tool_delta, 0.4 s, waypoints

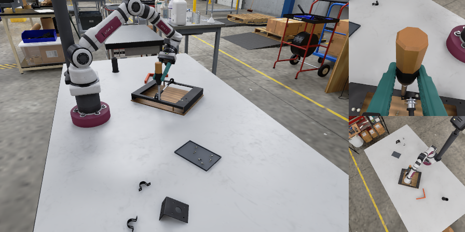R -68 414 1028, -32 57 -76, -92 1 39, 30. Camera 575, 1 52 86, 100 -1 0

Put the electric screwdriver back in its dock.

R499499500500499499470
